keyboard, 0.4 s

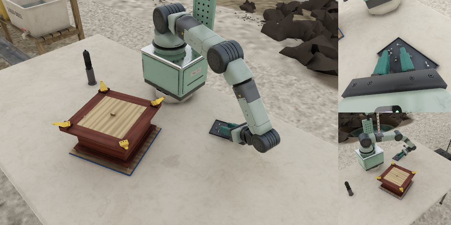R 244 787 836, -43 47 77, 87 0 48, 30. Camera 1583, 0 64 77, 100 0 0

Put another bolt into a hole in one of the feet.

> a1 f2 x20
